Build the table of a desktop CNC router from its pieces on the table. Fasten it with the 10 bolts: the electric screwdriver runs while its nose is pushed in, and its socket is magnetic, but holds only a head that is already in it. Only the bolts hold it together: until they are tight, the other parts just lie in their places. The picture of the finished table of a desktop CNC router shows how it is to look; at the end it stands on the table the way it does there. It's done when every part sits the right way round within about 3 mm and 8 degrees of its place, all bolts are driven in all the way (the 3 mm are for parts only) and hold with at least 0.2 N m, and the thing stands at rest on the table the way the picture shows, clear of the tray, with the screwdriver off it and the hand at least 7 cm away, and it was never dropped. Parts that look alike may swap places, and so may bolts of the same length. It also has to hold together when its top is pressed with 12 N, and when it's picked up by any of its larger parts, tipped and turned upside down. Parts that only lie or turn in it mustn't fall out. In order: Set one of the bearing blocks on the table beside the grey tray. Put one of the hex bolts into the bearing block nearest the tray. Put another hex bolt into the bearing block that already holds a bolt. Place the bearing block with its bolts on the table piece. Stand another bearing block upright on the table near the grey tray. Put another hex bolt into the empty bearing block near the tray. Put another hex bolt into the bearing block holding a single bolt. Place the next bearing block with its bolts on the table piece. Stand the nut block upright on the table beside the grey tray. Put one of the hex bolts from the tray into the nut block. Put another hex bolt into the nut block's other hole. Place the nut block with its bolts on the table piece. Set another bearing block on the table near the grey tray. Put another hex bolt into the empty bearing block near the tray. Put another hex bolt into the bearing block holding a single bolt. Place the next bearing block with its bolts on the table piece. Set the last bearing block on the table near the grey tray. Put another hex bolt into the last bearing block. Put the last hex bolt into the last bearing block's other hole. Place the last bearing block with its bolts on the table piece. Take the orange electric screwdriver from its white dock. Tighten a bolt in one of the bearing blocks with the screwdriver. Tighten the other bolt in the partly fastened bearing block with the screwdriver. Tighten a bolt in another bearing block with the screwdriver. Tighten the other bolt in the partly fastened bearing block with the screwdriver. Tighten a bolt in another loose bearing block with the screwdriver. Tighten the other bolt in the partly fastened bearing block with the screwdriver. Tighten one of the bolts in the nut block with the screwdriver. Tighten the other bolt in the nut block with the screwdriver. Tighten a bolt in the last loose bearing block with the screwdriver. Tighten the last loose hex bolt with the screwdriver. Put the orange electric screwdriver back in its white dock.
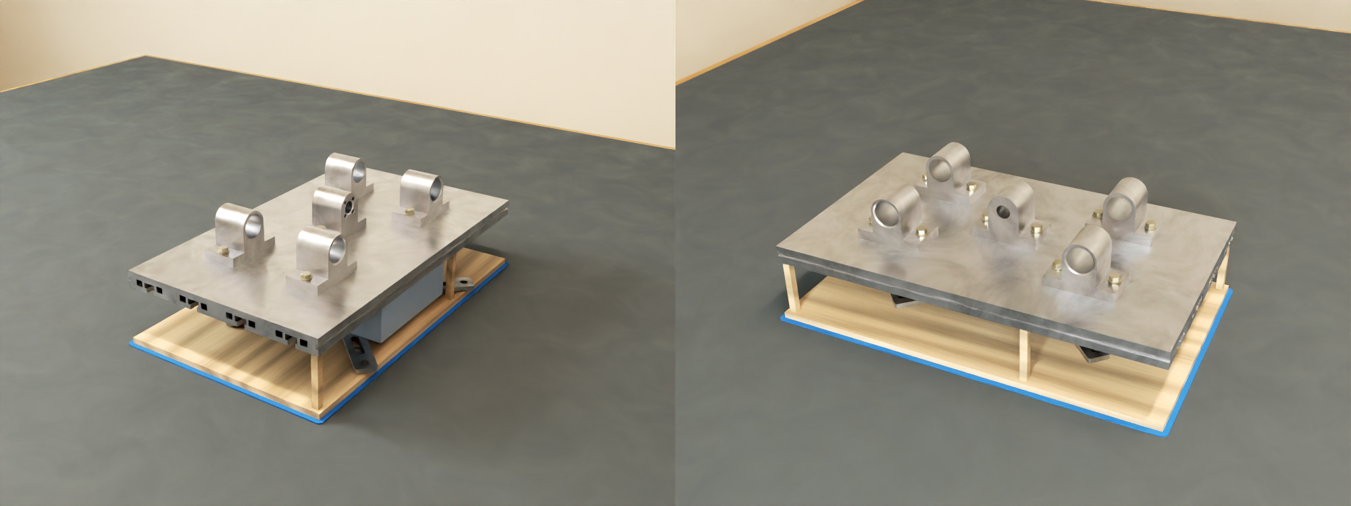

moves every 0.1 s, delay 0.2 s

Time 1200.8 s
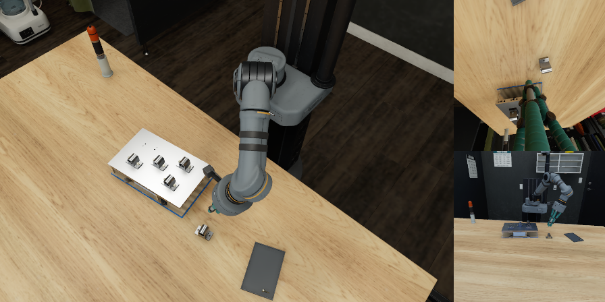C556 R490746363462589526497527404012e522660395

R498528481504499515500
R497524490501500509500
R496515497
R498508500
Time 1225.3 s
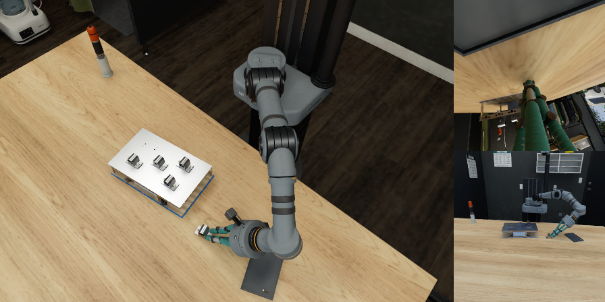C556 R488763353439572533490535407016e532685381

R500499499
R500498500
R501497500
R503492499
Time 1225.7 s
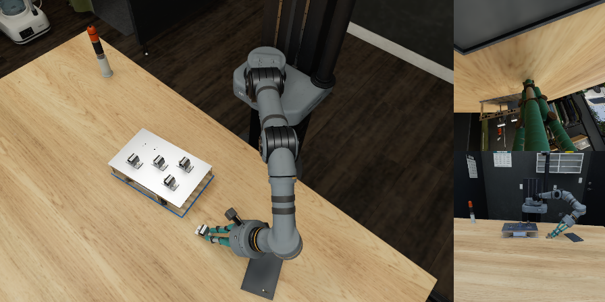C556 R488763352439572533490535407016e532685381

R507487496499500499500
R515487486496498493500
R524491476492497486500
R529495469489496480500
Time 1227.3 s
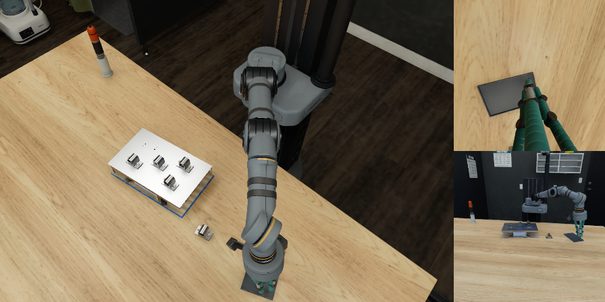C556 R525760313512598484517482403016e520682383

hold
R499500500
hold
hold
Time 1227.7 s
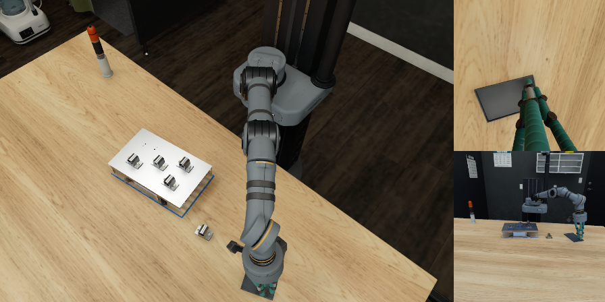C556 R525761313512598483517481403016e520682383

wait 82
R500502500
R501504499499499500500
R501506499
R501506499500498500500
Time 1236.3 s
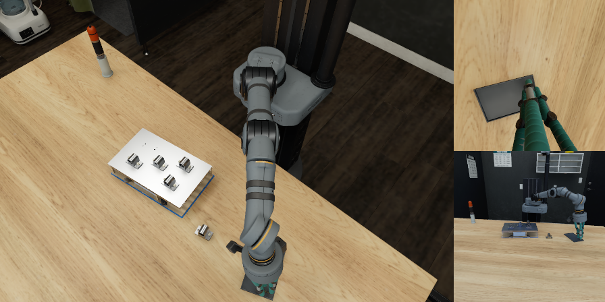C556 R525761313512598483517481403016e520682384

R502505500
R501504500500500500503
R500503500500500500503
R499502500500500500495
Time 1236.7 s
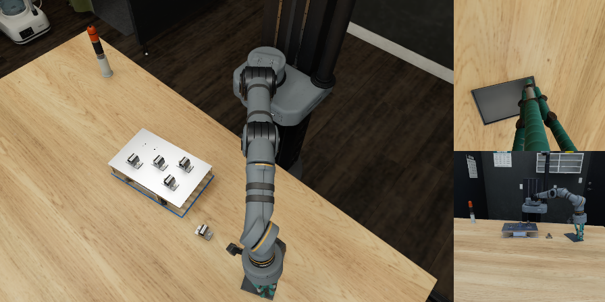C556 R525764312512598483520481404016e520683383

hold
R500501500500500500491
hold
hold
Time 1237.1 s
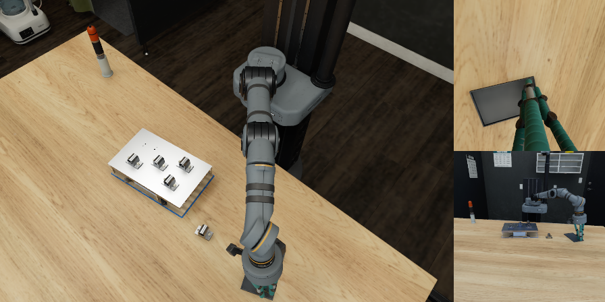C556 R525764312512598483519481404013e520683383

hold
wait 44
R500498502500507500500
R501496503500516500500
R502495506500522500500
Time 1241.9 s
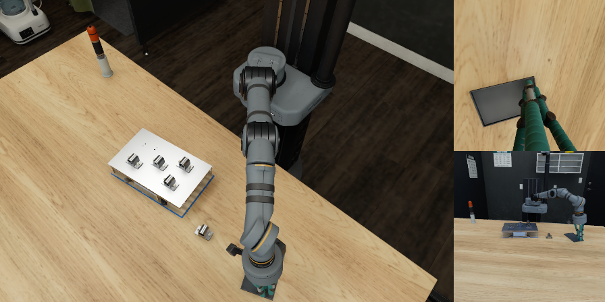C556 R525764313512598483518481404012e520682384

R503498509500525500500
R502501508500518500500
R502503505500507500500
R500504502
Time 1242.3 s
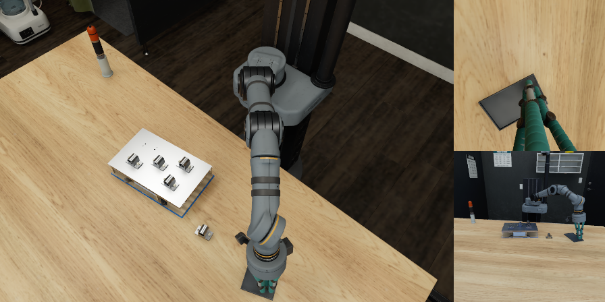C556 R526763315507598480490481402012e522675386

R500502500
hold
hold
hold
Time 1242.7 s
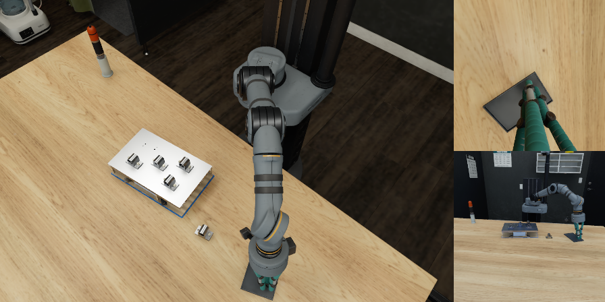C556 R526764316506598479484481403012e523673387

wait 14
R500500500500500500505
hold
hold
hold
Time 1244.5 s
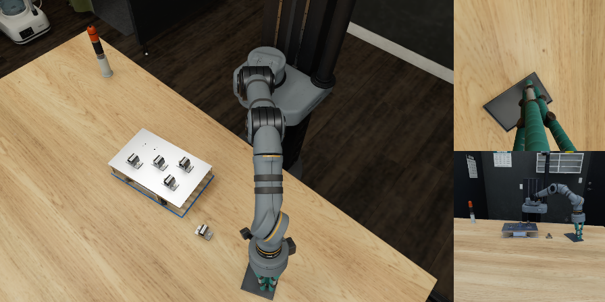C556 R526764316506598480484481403015e523673387

R500499500
R501497500
R500496499498500496500
R500495500496499490500
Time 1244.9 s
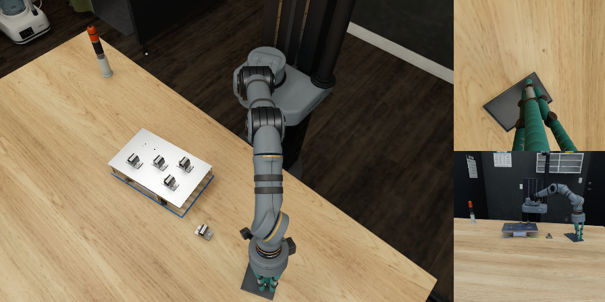C556 R526764316506598480484481403017e523673387

R497494501494499485500
R497495501492499481500
R497496502491499480500
R497497502491499481500
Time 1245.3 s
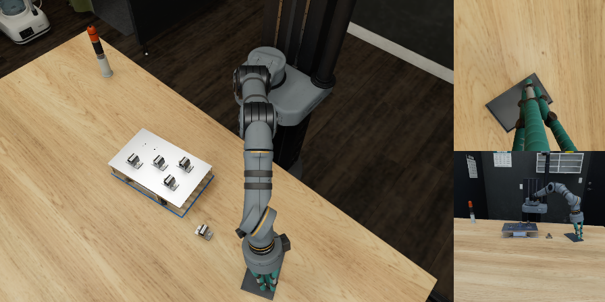C556 R526762316521594473481477405017e512670391

R497497502493499485500
R496499502496499490500
R498500501498499495500
R499500500499500498500
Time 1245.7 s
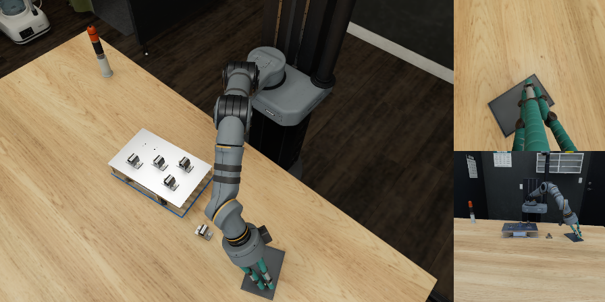C556 R525761317542583463476471407017e501672396

hold
hold
hold
hold
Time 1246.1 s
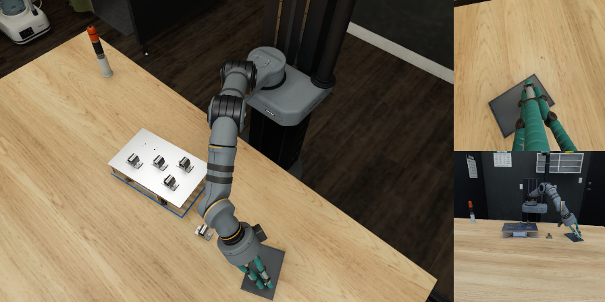C556 R525761317545581462475470408017e500672396

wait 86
R501502500
R502504499500501499500
R502505499
R502505498500501500500
R502504499
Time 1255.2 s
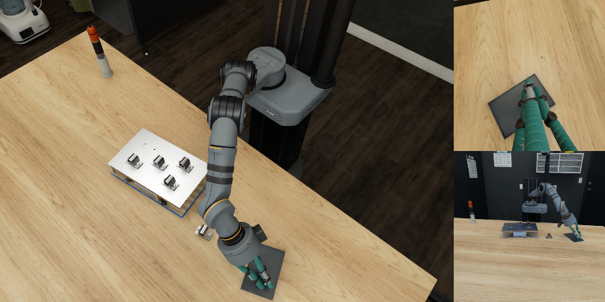C556 R525762317545581462474471408017e500673396

R501504500500500500496
R499503500
R499502500
R500502500
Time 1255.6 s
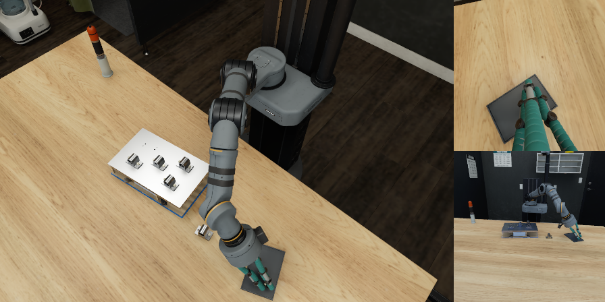C556 R525764317545581462474471408013e500674395

R501501500500500500497
hold
R500501500500500500497
hold
